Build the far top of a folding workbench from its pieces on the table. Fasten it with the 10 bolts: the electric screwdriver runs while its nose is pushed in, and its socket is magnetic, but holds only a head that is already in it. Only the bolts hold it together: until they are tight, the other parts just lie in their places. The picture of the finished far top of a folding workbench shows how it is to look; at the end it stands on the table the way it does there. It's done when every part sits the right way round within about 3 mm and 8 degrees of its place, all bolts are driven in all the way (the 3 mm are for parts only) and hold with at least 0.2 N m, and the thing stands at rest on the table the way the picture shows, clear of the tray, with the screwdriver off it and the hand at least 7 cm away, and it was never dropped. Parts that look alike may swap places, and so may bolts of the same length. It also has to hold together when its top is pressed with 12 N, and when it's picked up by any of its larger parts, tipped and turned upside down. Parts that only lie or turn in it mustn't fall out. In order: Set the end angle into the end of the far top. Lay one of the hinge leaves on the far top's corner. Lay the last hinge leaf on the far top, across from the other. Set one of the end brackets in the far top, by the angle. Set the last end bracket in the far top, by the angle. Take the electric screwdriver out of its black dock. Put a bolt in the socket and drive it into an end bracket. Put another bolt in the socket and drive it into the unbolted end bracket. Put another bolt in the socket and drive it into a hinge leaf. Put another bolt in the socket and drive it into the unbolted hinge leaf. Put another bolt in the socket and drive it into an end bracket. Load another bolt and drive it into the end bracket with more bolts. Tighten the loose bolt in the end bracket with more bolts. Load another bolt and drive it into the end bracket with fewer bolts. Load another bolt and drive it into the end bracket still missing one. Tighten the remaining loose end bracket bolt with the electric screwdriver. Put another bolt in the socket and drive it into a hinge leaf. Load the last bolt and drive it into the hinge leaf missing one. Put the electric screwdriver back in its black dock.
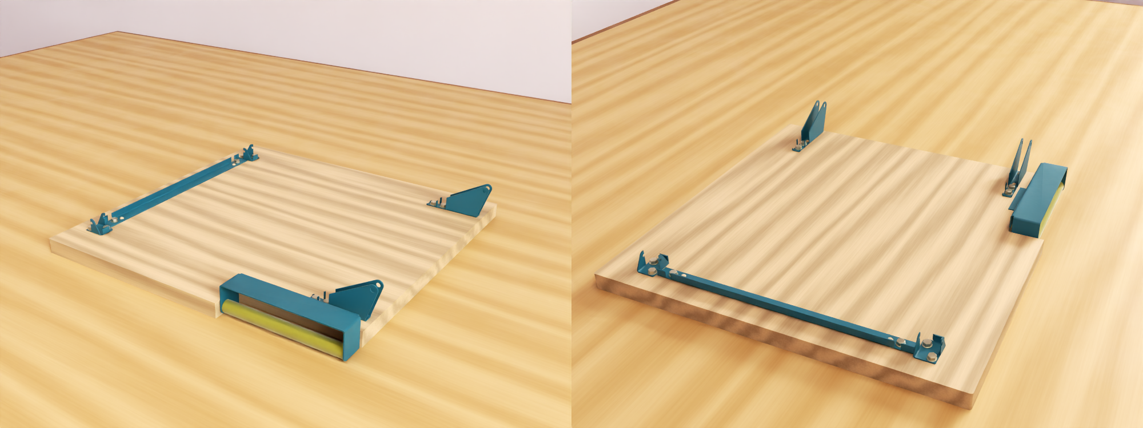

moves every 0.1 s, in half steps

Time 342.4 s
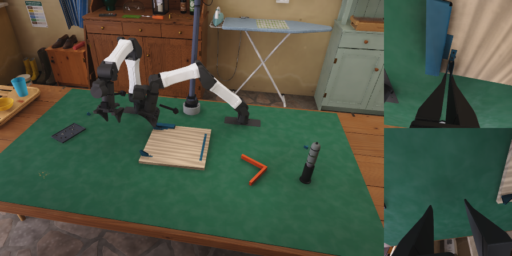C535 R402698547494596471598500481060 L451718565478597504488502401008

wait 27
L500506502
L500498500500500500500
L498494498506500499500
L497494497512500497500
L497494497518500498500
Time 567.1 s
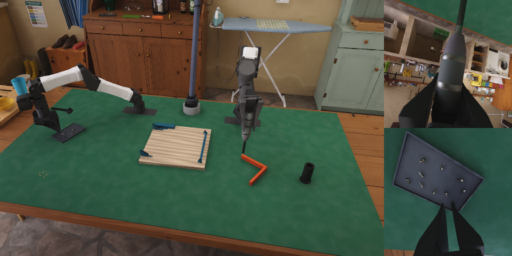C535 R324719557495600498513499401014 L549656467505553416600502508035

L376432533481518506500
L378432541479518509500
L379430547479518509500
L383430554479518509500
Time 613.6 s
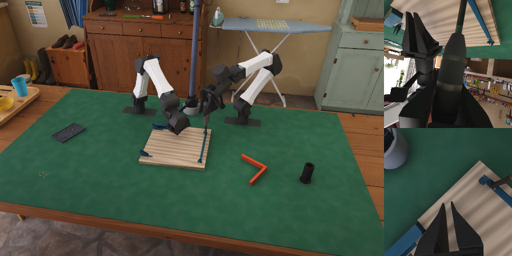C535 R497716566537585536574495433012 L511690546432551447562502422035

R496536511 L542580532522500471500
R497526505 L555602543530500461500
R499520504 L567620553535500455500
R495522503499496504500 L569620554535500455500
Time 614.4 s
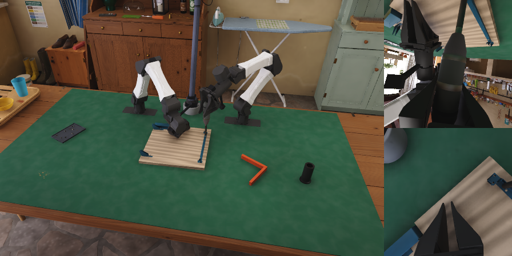C535 R497721567535586536576496435012 L512692546433553447563501422035

R477550497494496518500
hold
L568616557
hold
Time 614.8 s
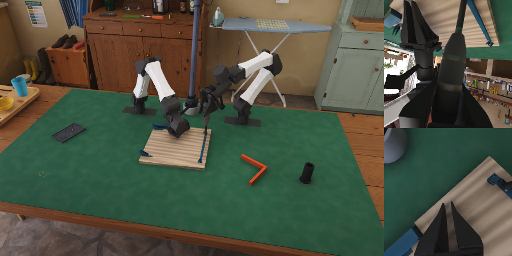C535 R497721567535586536576496435012 L512693546433553447563501422035

hold
hold
hold
hold
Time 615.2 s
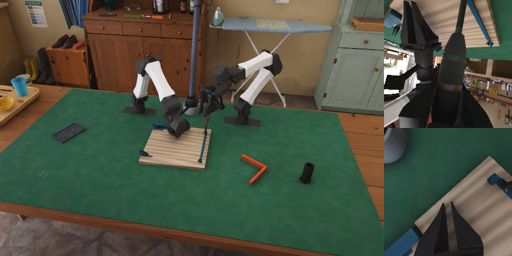C535 R497721567535586536576496435012 L512693546433553447563501422035

hold
hold
hold
hold
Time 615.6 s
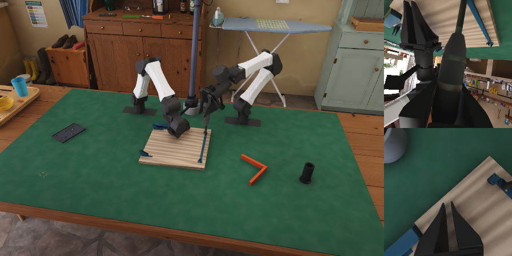C535 R497721567535586536576496435012 L512693546433553447563501422035

hold
hold
hold
hold
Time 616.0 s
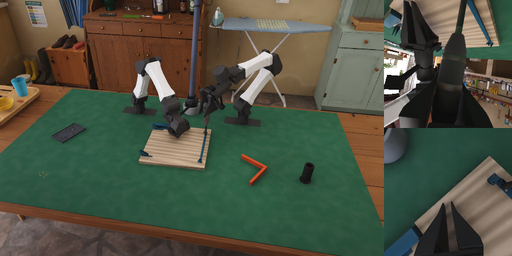C535 R497721567535586536576496435012 L512693546433553447563501422035

hold
hold
hold
hold
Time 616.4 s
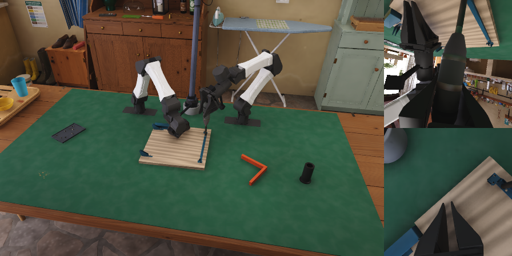C535 R497721567535586536576496435012 L512693546433553447563501422035

hold
hold
hold
hold
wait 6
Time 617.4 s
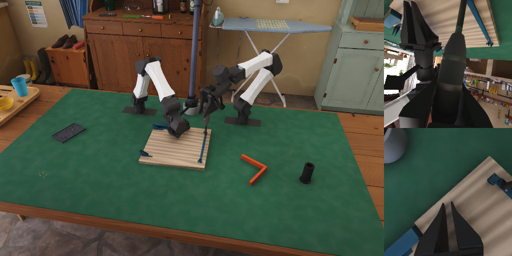C535 R497721567535586536576496435012 L512693546433553447563501422035

hold
hold
hold
hold
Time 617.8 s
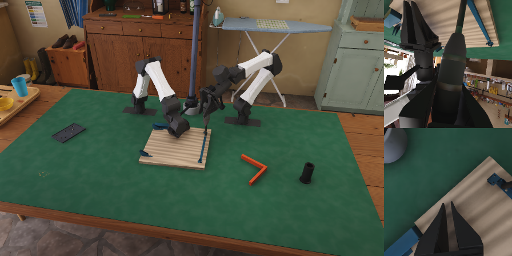C535 R497721567535586536576496435012 L512693546434553447563501422035

hold
hold
hold
hold
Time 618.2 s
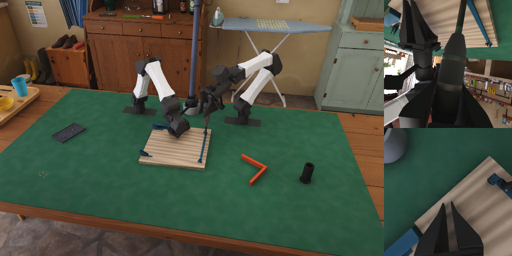C535 R497721567535586536576496435012 L512693546434553446564502423035

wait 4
L563608554534504458500
L543576540524504470500
L521540522515504484500
L506508509505502497500
L492480500497500507500
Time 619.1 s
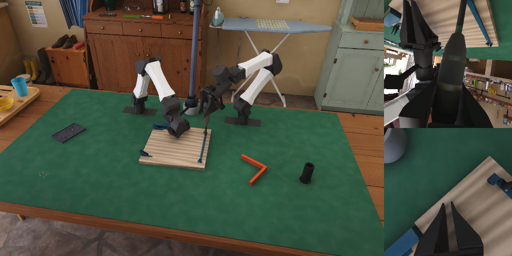C535 R497721567535586536576496435012 L512691546433551446564503423035

L484462491492496512500
L476448485487492517500
L473436481486488521500
L473426477483488524500
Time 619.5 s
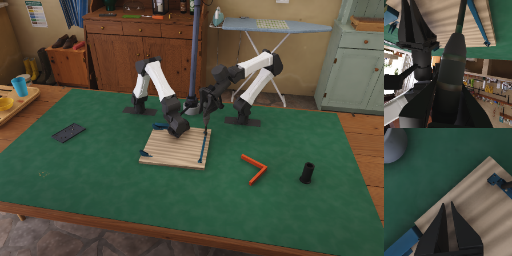C535 R497721567535586536576496435012 L511691546435551443567503426035

L473422477483490526500
L471420478
L475420479484496522500
L479418478486498521500
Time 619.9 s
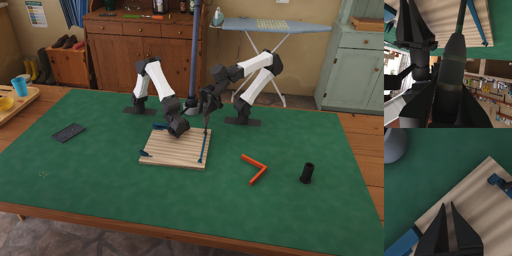C535 R497721567535586536576496435012 L511690545437551441569503428035

L482418483488498519500
L485430489491500514500
hold
hold
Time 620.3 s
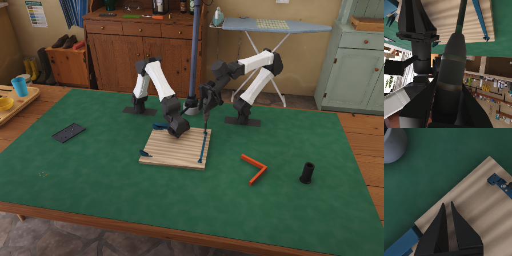C535 R497721567535586536576496435012 L512686545437551441569503428035

hold
hold
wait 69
R481538498497498513500 L483450487
R489522498498500509500 L483440487
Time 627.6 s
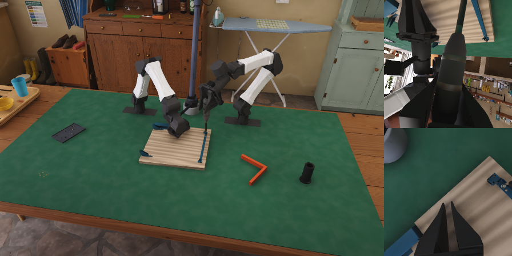C535 R497721567535586536576496435012 L512686545437552442569503428035

R496508501499498504500 L484418483491498514500
R499496496498500500500 L486394481489496517500
R499484496498500500500 L484370475489492517500
R501474496 L483354471491488516500
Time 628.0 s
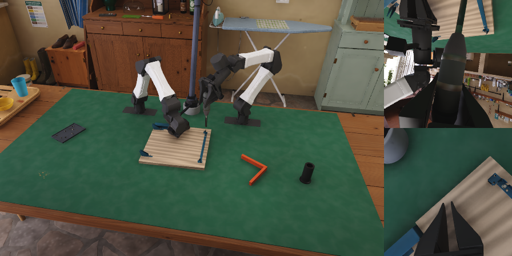C535 R496720568535586537576497435012 L512675544439552440571503430035

R497458488496500499500 L484348465491486514500
R489444480496504499500 L484348463493484514500
R472450457494510501500 L471356463492484512500
R453466435495516503500 L452370468492486512500
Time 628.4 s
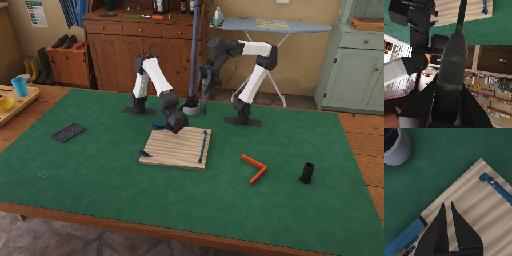C535 R494712563536586535574496432012 L510656540444553436576503436035

R434480416493520506500 L427394473493486514500
R423484408493524506500 L400416483493488514500
R416488406491526506500 L380432496491488514500
R408490410493526508500 L372444506489488517500
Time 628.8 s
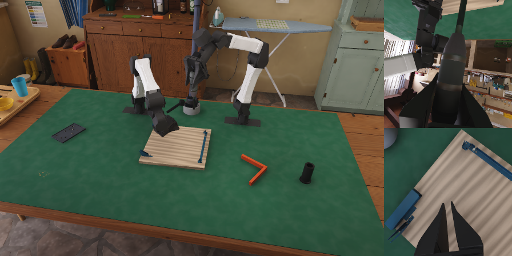C535 R481709548538589525563494423012 L495648538450553432581502441035

R402492417493526508500 L374452515489488517500
R395492421495528507500 L380456520490490519500
R388490428495528507500 L398458522490492519500
R383490435496526509500 L424460519492494518500
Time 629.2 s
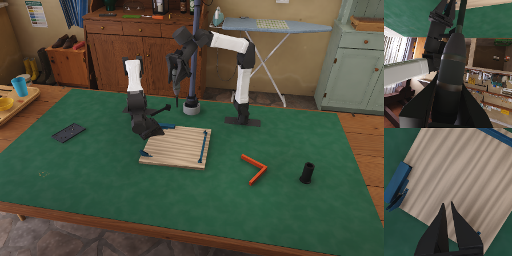C535 R463708534537591516550494414012 L477647542452550428583501445035

R382490446496526509500 L453462510
R379490453498526509500 L474462502493496516500
R377490461498526509500
R375492470498526509500
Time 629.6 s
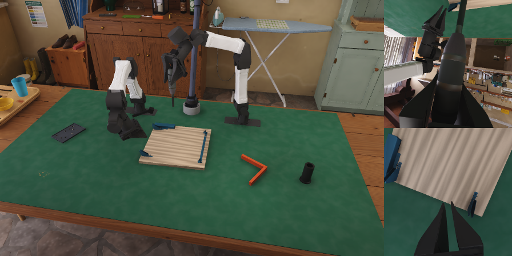C535 R442706526534594508537494407012 L473647544452550428584501445035

R373490479500526508500
R372490485500526508500
R372490493500526508500
R371492502500526508500
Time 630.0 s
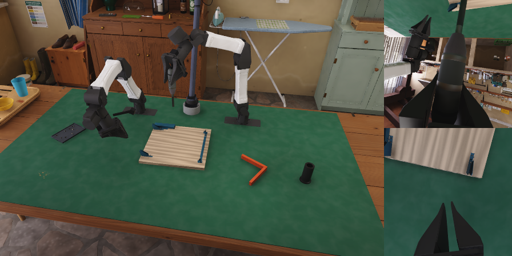C535 R420704524530595502522495403012 L473647544452550428584501445035

R371492510502526508500
R370492514502526508500
R371494520504526509500
R373496526504528509500
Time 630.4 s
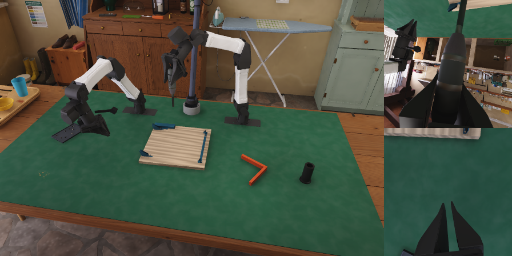C535 R398703526525597498507497400012 L473647544452550428584501445035

R370502524505534511500
R369508520505542511500
R369514519505546513500
R370516522505548513500
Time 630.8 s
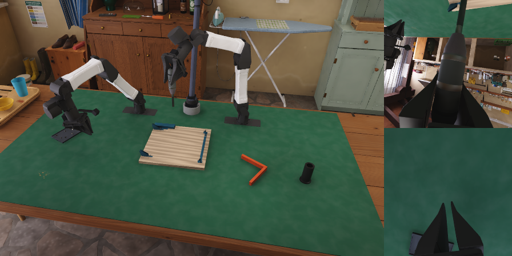C535 R376704529517598495483498401012 L473647544452550428584501445035

R371518528505548513500
R370518535505550513500
R374518542505550513500
R377518547505548513500
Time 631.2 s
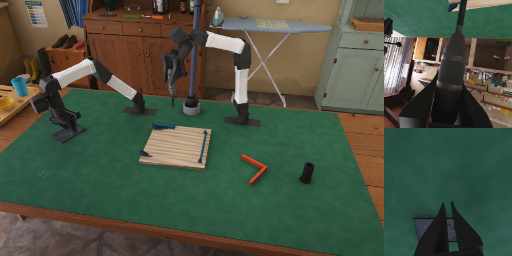C535 R354707535507600494455498410012 L473647544452550428584501445035

R383516554505546513500
R384516560505546513500
R391520563506546511500
R401524563506542511503
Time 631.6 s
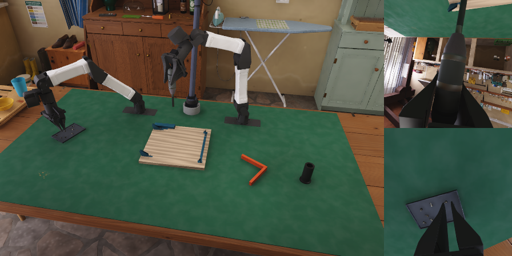C535 R335710545499600497433497426012 L473647544452550428584501445035

R425536551504532507500
R451546539503522503496
R477548524502512502500
R490544512
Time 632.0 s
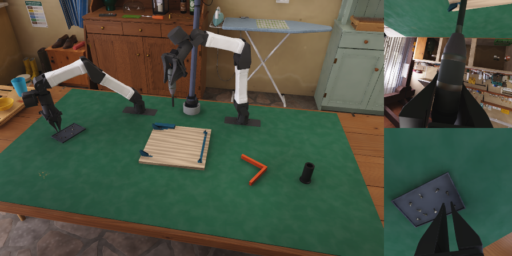C535 R327716551496600498425495434011 L473647544452550428584501445035

R497532507
hold
hold
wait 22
R498506502
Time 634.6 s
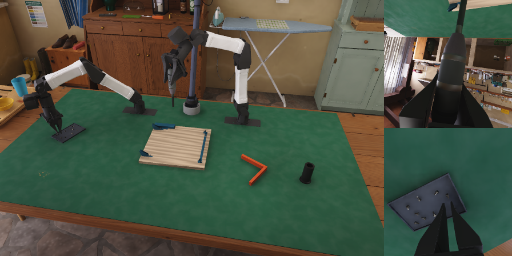C535 R327719551496600498425496434011 L473647544452550428584501445035

R498512502
R499520504
R498528502500502498500
R500532500
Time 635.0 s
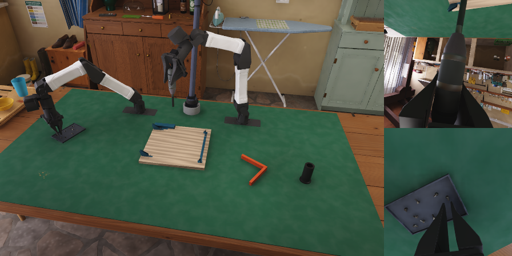C535 R327722551496600498425496434011 L473647544452550428584501445035

R498528500
R498522502
R498518500
R500514502
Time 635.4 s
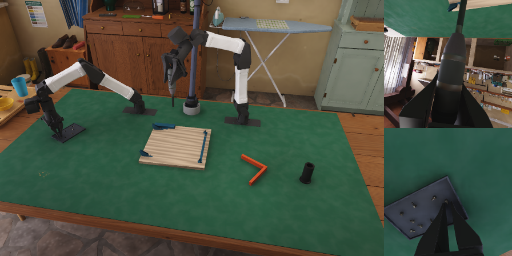C535 R326724551496600498425495434011 L473647544452550428584501445035

R500512502
hold
R501510504502502498489
hold
hold
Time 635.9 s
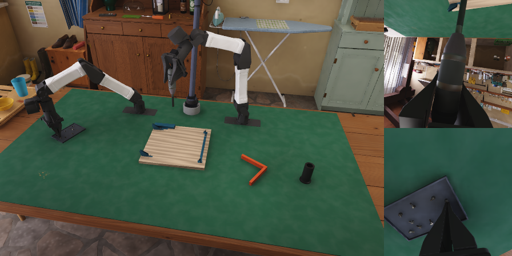C535 R326725551495600498425495435002 L473647544452550428584501445035

hold
hold
R503510503
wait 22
R503508503
R500496502500500500500
R498480500
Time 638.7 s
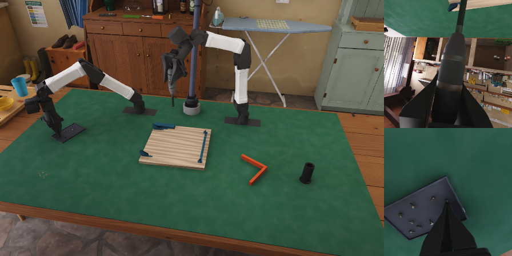C535 R326724551495600498425495434001 L473647544452550428584501445035

R500462500
R496442501
R505432493498498500500
R517426484496496501500
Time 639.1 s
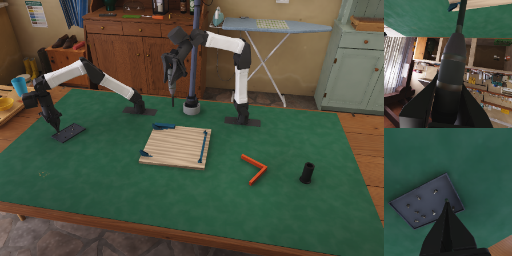C535 R327715550496600497425495434001 L473647544452550428584501445035

R542438466493490495500
R568452448490482490500
R587468432487476488500
R598474423483474487500
